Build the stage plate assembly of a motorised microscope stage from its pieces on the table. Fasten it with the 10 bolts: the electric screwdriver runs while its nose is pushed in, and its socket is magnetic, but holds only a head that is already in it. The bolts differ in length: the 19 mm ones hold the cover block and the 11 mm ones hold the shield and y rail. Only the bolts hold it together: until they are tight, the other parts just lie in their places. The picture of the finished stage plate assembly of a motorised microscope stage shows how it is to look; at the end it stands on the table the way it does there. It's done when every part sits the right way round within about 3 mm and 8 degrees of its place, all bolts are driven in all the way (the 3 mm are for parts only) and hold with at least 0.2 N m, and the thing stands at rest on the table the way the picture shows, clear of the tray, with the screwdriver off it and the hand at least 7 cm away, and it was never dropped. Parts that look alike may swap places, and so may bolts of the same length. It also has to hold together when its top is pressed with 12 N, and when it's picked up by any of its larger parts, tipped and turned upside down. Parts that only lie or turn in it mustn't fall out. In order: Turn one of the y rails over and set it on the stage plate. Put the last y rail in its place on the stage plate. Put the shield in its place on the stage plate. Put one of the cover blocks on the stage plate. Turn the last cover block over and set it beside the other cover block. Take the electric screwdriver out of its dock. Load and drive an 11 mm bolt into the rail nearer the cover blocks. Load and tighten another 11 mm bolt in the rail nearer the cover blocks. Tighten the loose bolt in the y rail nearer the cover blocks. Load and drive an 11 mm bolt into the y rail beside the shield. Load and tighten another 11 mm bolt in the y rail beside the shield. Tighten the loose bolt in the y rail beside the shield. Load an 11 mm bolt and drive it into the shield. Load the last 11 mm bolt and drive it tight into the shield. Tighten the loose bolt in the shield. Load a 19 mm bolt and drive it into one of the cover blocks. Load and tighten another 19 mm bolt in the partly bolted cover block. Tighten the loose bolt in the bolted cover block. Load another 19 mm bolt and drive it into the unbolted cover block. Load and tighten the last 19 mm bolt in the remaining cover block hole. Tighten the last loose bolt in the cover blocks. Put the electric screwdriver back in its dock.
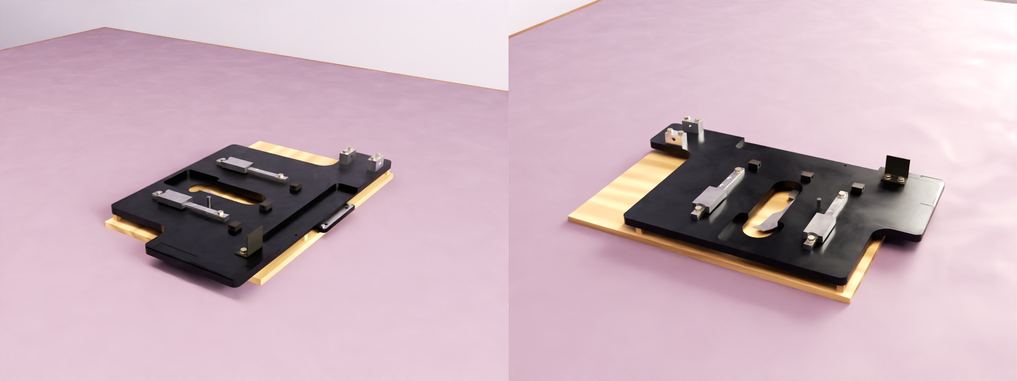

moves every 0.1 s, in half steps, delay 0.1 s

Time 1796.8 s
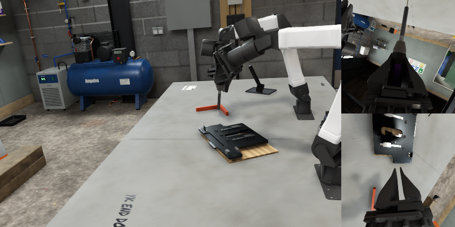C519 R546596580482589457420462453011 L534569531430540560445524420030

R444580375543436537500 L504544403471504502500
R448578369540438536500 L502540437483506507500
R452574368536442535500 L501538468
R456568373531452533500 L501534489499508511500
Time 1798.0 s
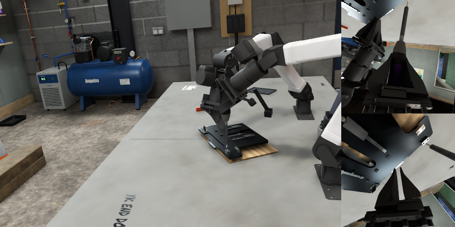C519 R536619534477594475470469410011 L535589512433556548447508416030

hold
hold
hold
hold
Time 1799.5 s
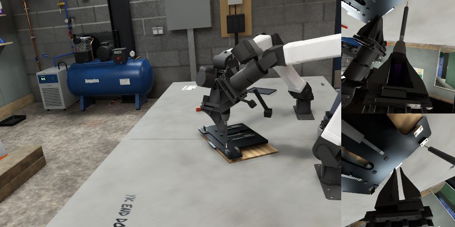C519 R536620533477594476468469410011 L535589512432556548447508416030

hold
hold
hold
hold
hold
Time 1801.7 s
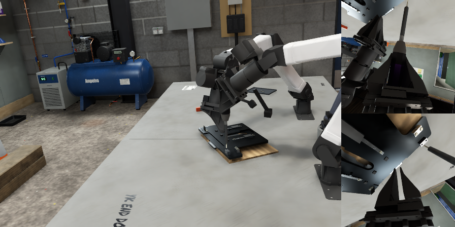C519 R536620533477594476469469410011 L535589512432556548447508416030

hold
hold
hold
hold
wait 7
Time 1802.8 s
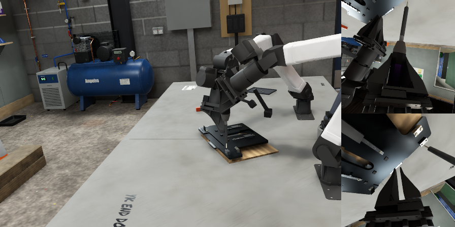C519 R536620533476594476469469410011 L535590512432556548447508416030

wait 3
L488460514
L482454516513502517500
L479450519513500515500
L477450520
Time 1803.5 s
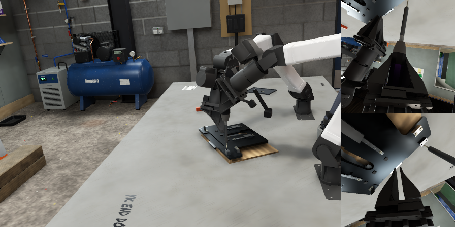C519 R536620533476594476469469410011 L535590512433556548447508416030

L477452520
L475454520512498513500
L473454521
L473454521
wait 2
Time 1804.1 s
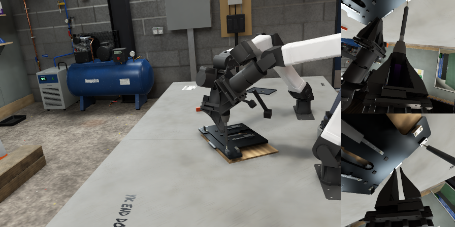C519 R536620533476594476469469410011 L534591513433557548447508416030

hold
hold
hold
hold
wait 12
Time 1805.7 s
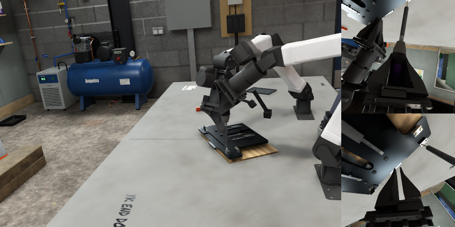C519 R536620533476594476469469410011 L534591513433557548447508416030

hold
hold
hold
hold
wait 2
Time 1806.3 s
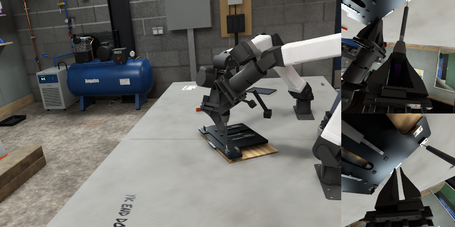C519 R536620533476594476469469410011 L534591513433557548447508416030

hold
hold
hold
hold
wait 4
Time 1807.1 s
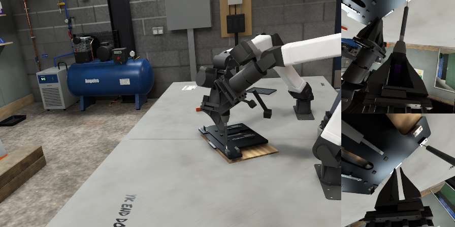C519 R536619533476594476469469410011 L534591513433557548447508416030

hold
hold
hold
hold
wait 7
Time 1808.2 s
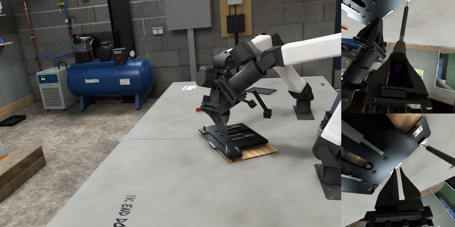C519 R536619532476594476469469410011 L534591513433557548447508416030

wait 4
L476456518511500516500
L478468517508500512500
L480474516507500510500
L480476516
L480474516507500510500
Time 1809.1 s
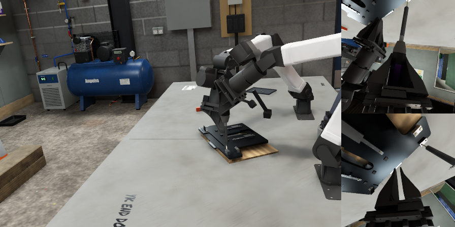C519 R536619532476594476469469410011 L534591513434558548447508416030

hold
hold
hold
hold
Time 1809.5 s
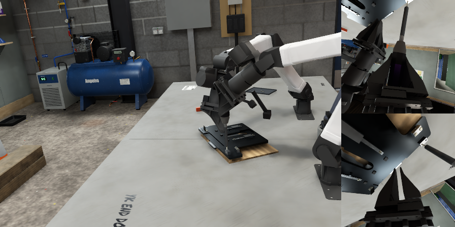C519 R536619532476594476469469410011 L534592513434559547447508416030

L481466514
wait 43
L480460516508500514500
L475452520509502516500
L473450521
L471452521
L471452523
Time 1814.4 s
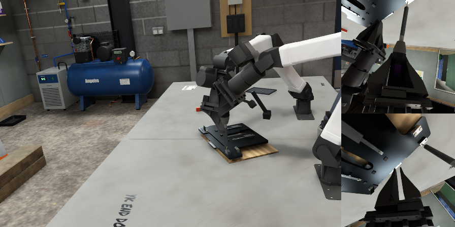C519 R536619532476594476469469410011 L534593513434559547447508416030

L471450521
L471450521509502516500
hold
L471448523
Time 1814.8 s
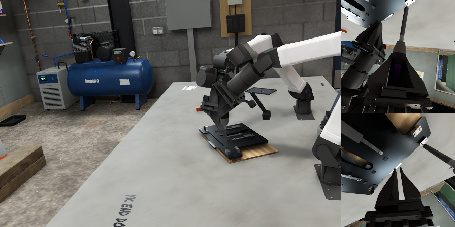C519 R536619532476594476469469410011 L534594513435560547447508416030

hold
L475448520
hold
hold
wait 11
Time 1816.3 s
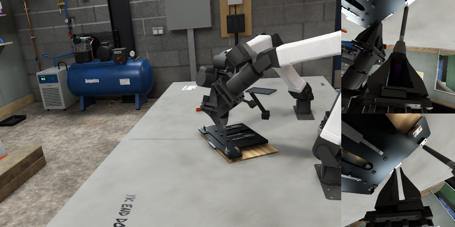C519 R536619532476594476469469410011 L533594514435560547447508416030

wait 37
L478454517
L480464516508500512500
L482472516507500510500
L482478516
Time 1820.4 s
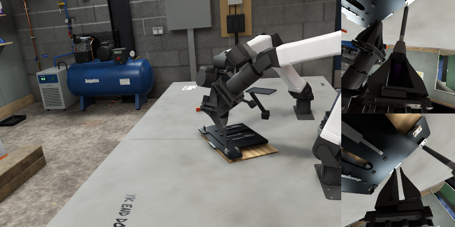C519 R536619532476594476469469410011 L533593514435560547447508416030

L480480516507500508500
L478482517507500508500
L478482517
L478478517507500508500
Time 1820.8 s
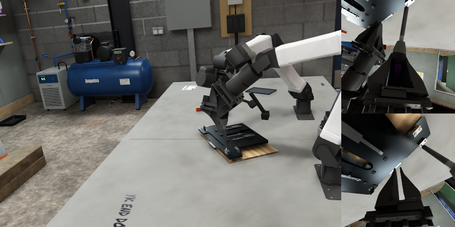C519 R536619532476594476469469410011 L533595514436561546447508416030

hold
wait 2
L480474516
hold
hold
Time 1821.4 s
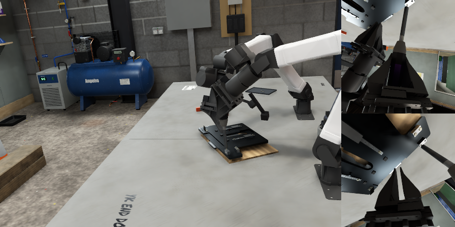C519 R536619532476594476469469410011 L533595514436561546447508416030

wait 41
L482476516
L490484509504502507500
L504492501503502503500
L508496498501502502500
L508498498
hold
hold
L507504496500502500500
L509514495497500497500
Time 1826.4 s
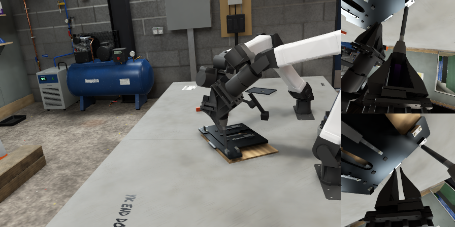C519 R536619532476594476469469410011 L533595514436561546447508416030

L521538485492500488500
L534564475483500478500
L547584467479500471500
L556600462475500466500
L557602462474500464500
L557600462
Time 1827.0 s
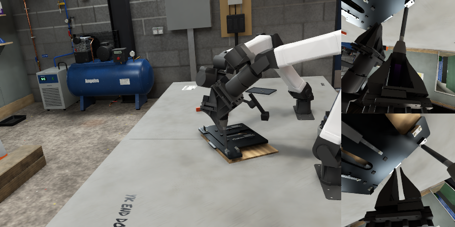C519 R536619532476594476469469410011 L533596514436562546447507416030

hold
hold
L556596462
L554594463
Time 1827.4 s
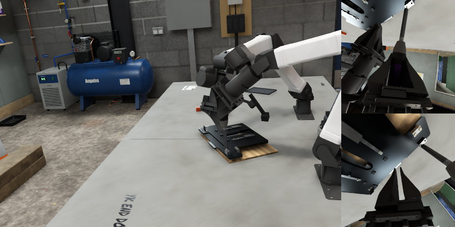C519 R536619532476594476469469410011 L533597514436562545447507416030

L540564473482500476500
L521524487493500490500
L504492501501500502500
L491466511507500510500
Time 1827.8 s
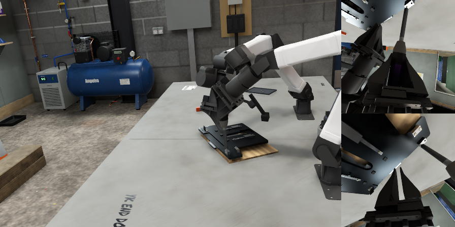C519 R536619532476594476469469410011 L533596514436562546447507416030

L488462514508500512500
L488464514508502512500
L488464514
hold
